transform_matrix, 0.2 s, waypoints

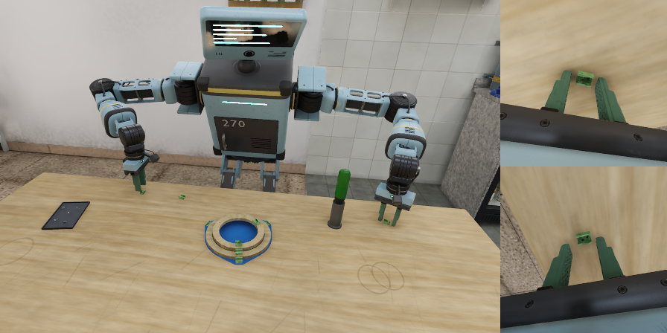R 341 -377 35, 0 0 -100, 100 2 0, 34. L 389 535 14, 1 0 -100, -50 -86 0, 34. Base. Camera 1271 146 656, -88 -9 -47, -12 99 2
right matrix: -0.017 1.000 0.000 0.341 1.000 0.017 0.004 -0.377 0.004 0.000 -1.000 0.035; gripper: 0.034
left matrix: 0.864 -0.503 0.006 0.389 -0.503 -0.864 0.001 0.535 0.005 -0.004 -1.000 0.014; gripper: 0.034
base: 0.000 0.000 0.000

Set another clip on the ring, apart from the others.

right matrix: -0.017 1.000 0.000 0.341 1.000 0.017 0.004 -0.377 0.004 0.000 -1.000 0.036
left matrix: 0.865 -0.503 0.006 0.389 -0.503 -0.865 0.001 0.536 0.005 -0.004 -1.000 0.014; gripper: 0.000
